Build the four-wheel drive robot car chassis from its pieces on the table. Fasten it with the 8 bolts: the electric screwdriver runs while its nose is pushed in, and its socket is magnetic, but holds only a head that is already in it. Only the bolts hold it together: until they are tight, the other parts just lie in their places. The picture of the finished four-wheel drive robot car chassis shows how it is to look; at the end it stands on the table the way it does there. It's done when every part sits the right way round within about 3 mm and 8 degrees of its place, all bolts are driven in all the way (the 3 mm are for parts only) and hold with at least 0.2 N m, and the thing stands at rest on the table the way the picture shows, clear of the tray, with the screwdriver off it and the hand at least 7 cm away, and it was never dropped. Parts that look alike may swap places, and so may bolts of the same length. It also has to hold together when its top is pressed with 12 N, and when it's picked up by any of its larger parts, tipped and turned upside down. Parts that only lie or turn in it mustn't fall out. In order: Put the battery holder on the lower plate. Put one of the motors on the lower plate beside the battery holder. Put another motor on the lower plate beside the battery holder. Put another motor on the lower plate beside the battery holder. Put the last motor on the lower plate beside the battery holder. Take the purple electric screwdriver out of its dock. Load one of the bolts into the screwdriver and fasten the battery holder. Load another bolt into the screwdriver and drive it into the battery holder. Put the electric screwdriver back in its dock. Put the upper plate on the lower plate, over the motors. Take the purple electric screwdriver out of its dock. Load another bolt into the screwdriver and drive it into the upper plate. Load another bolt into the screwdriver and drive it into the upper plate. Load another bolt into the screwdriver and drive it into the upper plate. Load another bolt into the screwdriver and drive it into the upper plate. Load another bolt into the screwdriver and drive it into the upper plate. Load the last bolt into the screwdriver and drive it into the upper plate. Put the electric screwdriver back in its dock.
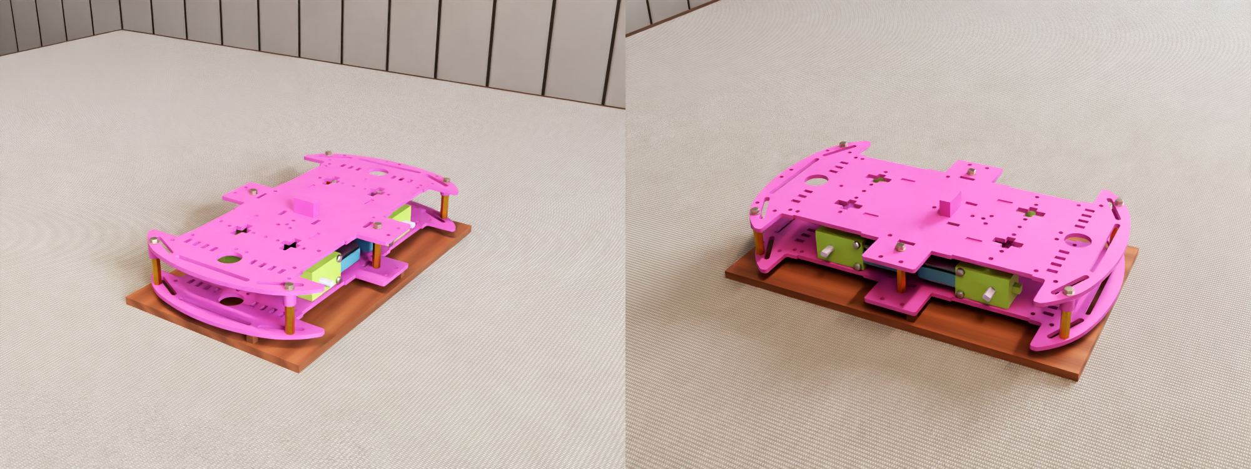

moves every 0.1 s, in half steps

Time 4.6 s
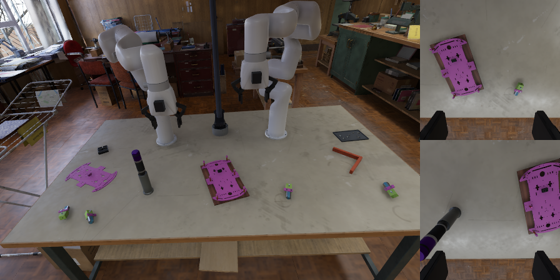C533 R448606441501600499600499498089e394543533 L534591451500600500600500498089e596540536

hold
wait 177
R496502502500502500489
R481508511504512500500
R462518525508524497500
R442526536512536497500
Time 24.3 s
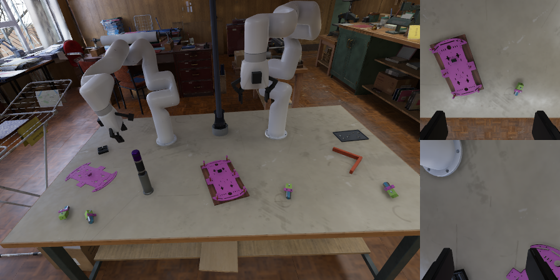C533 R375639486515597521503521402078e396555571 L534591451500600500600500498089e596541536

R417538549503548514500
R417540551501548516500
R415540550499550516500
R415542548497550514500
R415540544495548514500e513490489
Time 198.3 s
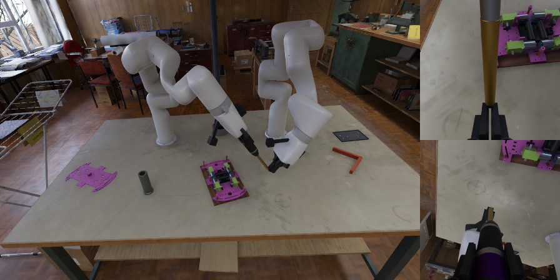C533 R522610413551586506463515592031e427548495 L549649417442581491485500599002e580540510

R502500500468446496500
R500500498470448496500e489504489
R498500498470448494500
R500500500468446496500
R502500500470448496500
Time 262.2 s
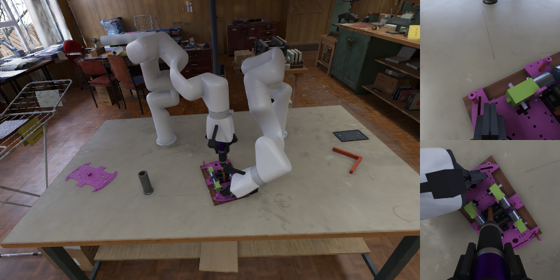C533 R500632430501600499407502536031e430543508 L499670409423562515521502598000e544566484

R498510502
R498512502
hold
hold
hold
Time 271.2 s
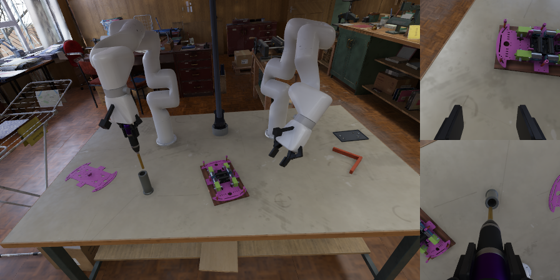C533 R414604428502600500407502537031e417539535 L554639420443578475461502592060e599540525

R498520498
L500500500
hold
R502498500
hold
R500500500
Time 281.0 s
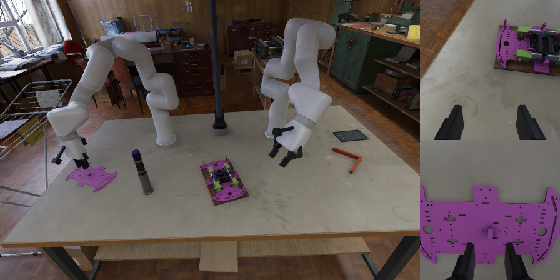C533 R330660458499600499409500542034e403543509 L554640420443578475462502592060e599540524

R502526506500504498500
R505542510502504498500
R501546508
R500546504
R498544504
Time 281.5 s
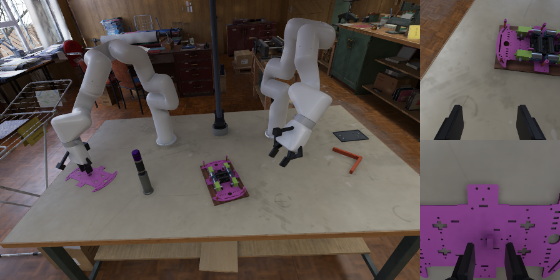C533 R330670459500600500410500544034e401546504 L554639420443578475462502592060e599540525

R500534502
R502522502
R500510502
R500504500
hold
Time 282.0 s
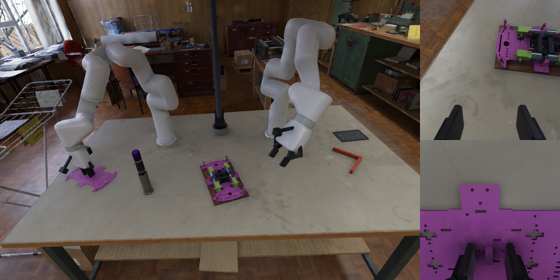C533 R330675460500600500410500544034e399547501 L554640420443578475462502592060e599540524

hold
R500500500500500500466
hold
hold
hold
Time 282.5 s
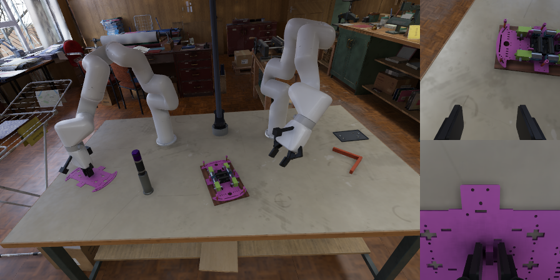C533 R330675460500600500410500544012e399547501 L554640420443578475462502592060e599540524

hold
hold
hold
hold
hold
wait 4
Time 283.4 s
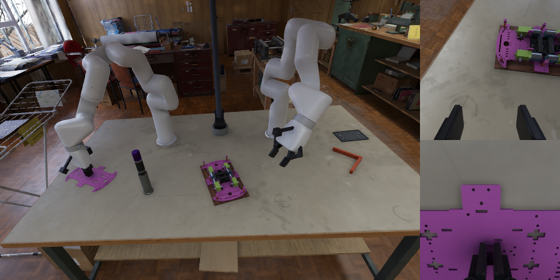C533 R330675460500600500410500544007e399547501 L554640420443578475462502592060e599540524

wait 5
R500490500
R500470500
R502446500
R506428498500498500500
R520420495500492500500
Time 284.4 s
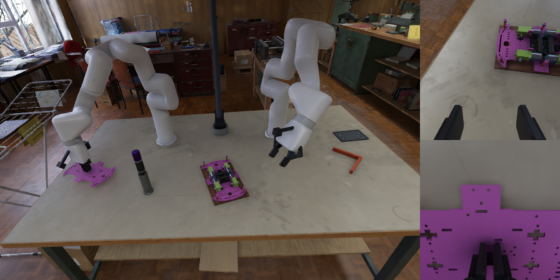C533 R331665460500600500410500544007e403544508 L554640420443578475462502592060e599540524

R538416494500484500500
R556418492502478498500
R565418488502474498500
R571418483502472498500
R569416486500474500500
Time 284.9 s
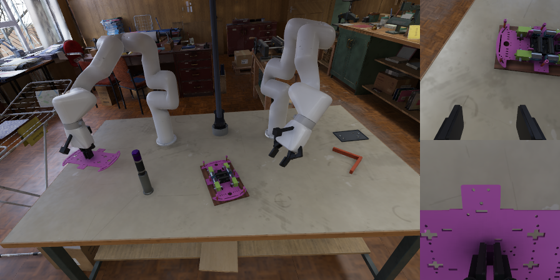C533 R345644457500600500403500526007e411539528 L554640420443578475462502592060e599540524

R571414487500474498500
R572416491502472498500
R574420491502472498500
R573420489500472500500
R575422487500470500500
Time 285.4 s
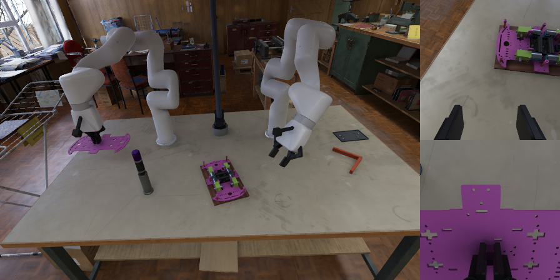C533 R364622455500600499400500501007e416540546 L554640420443578475462502592060e599540524

R579430487502468498500
R585436488502466498500
R591444488502464498500
R595448484500462500500
R601456479500460500500
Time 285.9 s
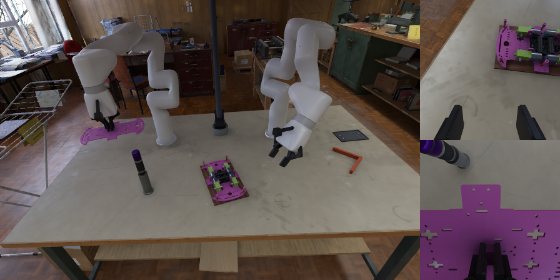C533 R386606452500600499404499471007e417543554 L554640420443578475462502592060e599540524

R605460477500460498500
R603466479502460498500
R603470481500460498500
R607480485500458500500
R602490489500458500500
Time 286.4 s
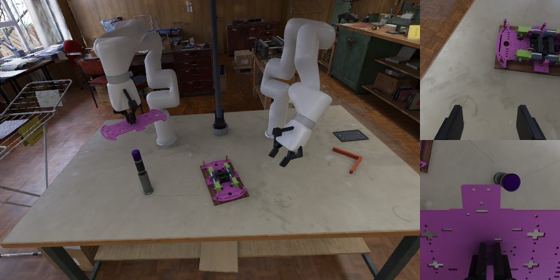C533 R411598447500600499419500441007e415542553 L554640420443578475462502592060e599540524

R604502489500458500500
R601516487500460498500
R601528485500460498500
R601532483500460500500
R603536483500460500500
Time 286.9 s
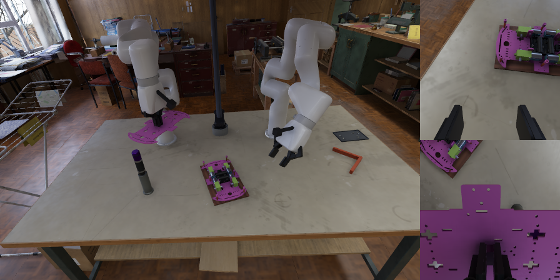C533 R438602444500600500447500415007e414541547 L554640420443578475461502592060e599540524

R601542483500462498500
R595556484500464498500
R589566482498466500500
R585572484498468500500
R581572485498470498500
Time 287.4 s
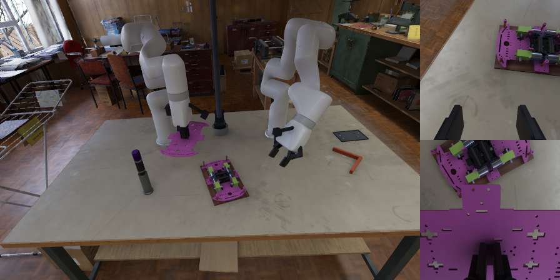C533 R466618439500600500481500402007e419539533 L554640420443578475461502592060e599540525

R573572483498472498500
R569576486500472500500
R567578488500472500500
R567578490498472498500
R571580489498472498500
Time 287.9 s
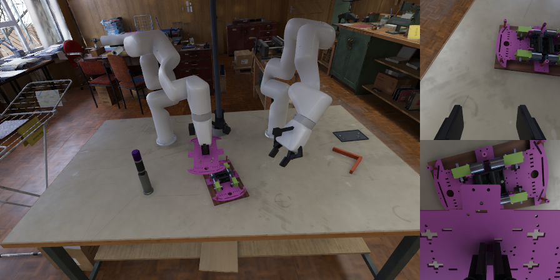C533 R485637436500600500507500400007e426540518 L554639420443578475461502592060e599540525

R573584489498474498500
R563580490498476500500
R548570493498482498500
R524560496500490498500
R506540498
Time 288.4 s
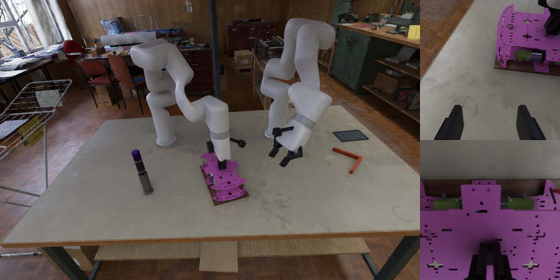C533 R499656434500600500525500403007e436546503 L554639420443578475462502592060e599540525

R498520498
R498504498498500500500
hold
hold
hold
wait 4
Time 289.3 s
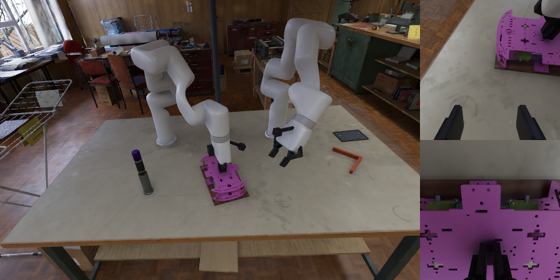C533 R499660434500600499526499403007e436547502 L554640420443578475462502592060e599540524

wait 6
R500502500
R502510502
R502518504
R502516504
R500510500
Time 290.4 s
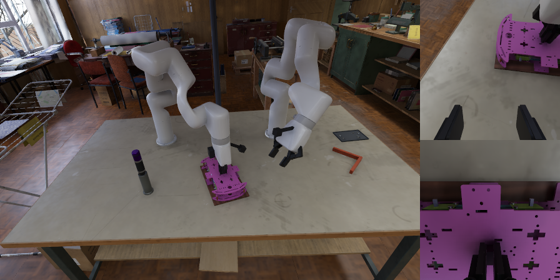C533 R499662435500600500526499403007e437547501 L554640420443578475462502592060e599540524

hold
hold
hold
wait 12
R500500500502500500508
R502500498
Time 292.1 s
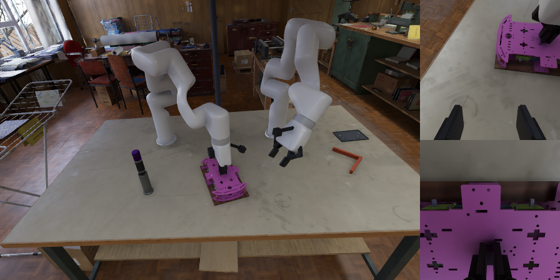C533 R499663434500600500526500403007e437548500 L554640420443578475462502592060e599540524

R502500496
R502500498
R502502502
R500502504
R498502506
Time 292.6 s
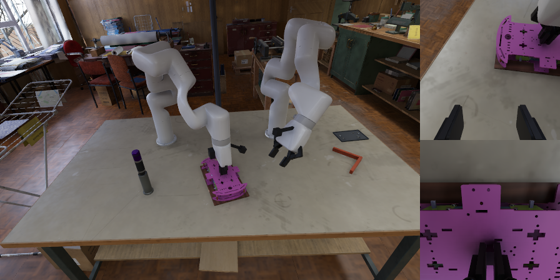C533 R500663434500600500526500403008e437548500 L554640420443578475462502592060e599540524

hold
R496500500
hold
R496502496
R498502496
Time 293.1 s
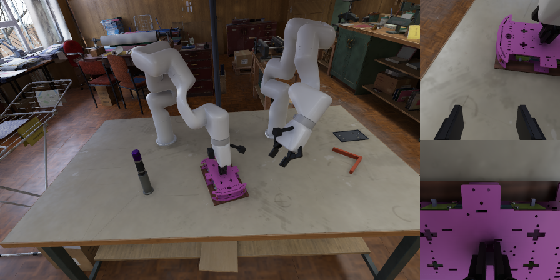C533 R499663434500600500526500403008e437548500 L554640420443578475462502592060e599540524

R500502496
R502500498
R504500498
R504500500
R504500502
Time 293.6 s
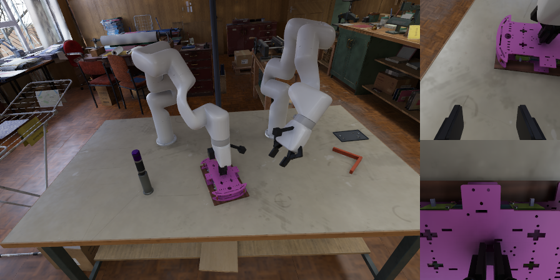C533 R499663434500600501526500403008e437548500 L554639420443578475462502592060e599540524

R504500504
R502500504
R498500504
hold
R496500500
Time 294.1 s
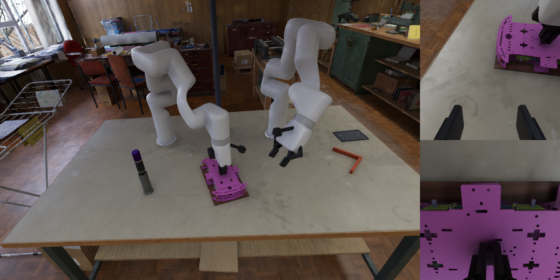C533 R499663435500600500526500403008e437548500 L554640420443578475462502592060e599540524

R498500498
R498502496
R500502496
R502500498
R502500500
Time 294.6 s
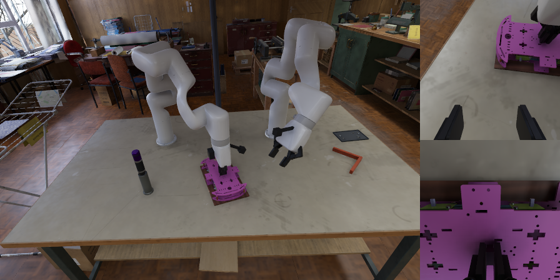C533 R499664434500600500526500403008e437548500 L554639420443578475462502592060e599540524

hold
hold
hold
hold
Re489502491
hold
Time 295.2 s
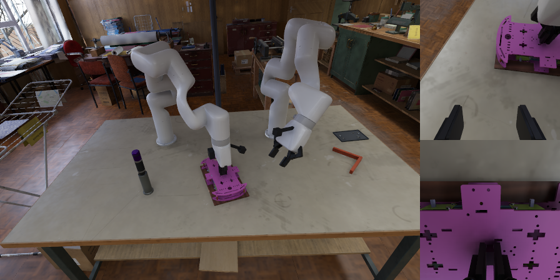C533 R499664434500600500526500403008e437548499 L554640420443578475461502592060e599540524

hold
hold
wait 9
R502502500
hold
R502500502
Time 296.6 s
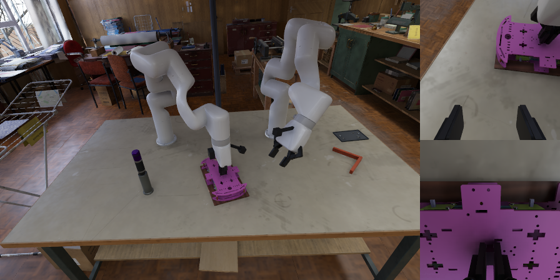C533 R499664434500600500526500403008e436548499 L554639420443578475462502592060e599540524

R500500504
hold
R498500502
R496500500
R496500498
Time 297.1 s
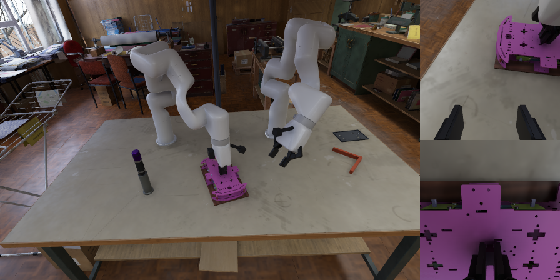C533 R499663435501600500526500403008e436548499 L554640420443578475462502592060e599540524

R498502498
R500502496
hold
R502502498
R500502502
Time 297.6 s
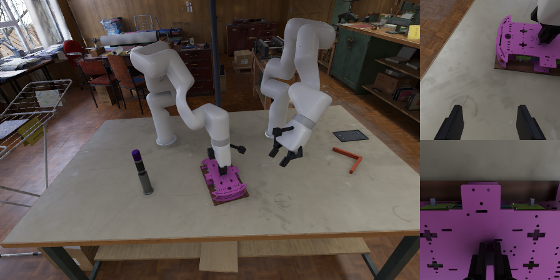C533 R499664434500600500526500403008e436548499 L554639420443578475462502592060e599540524

hold
hold
hold
hold
Re494502494
hold
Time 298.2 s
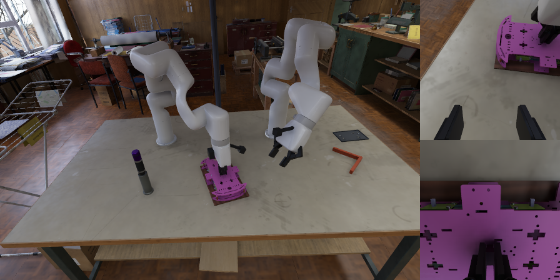C533 R499664434500600500526500403008e435548498 L554639420443578475462502592060e599540524

hold
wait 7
R502500500
R504500500
hold
R502500502
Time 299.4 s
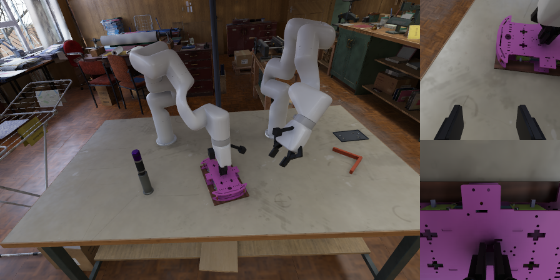C533 R499664434500600500526500403008e435548498 L554640420443578475462502592060e599540524

R500498502
R498498502
hold
R496500500
R498502498
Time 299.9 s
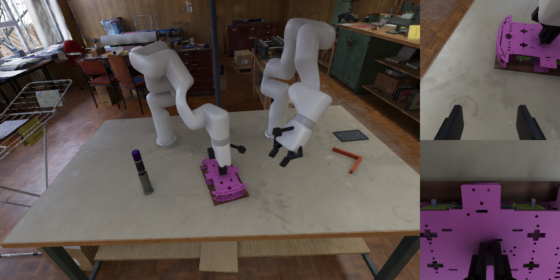C533 R499664435501600500526500403008e435548498 L554639420443578475462502592060e599540524

R498502496
R500502496
R502502496
R504500498
R504500500
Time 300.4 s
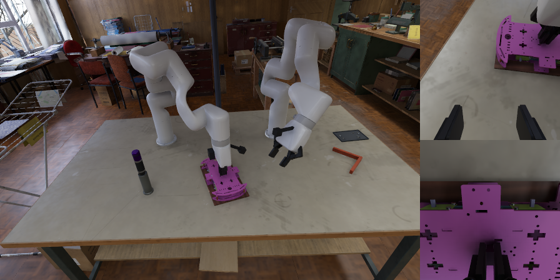C533 R499664434500600501526500403008e435548498 L554639420443578475462502592060e599540524

R504500502
R502500504
R500498504
R498498502
R498500500
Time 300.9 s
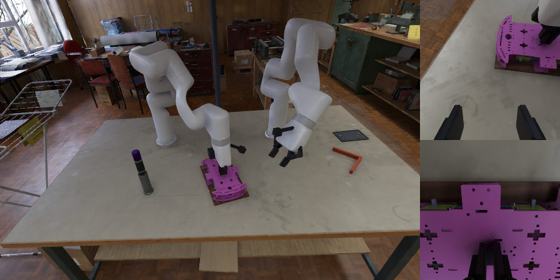C533 R499664435500600500526500403008e435548498 L554640420443578475462502592060e599540524

R496502500
R498502498
R498502496
R500500496
R502500498
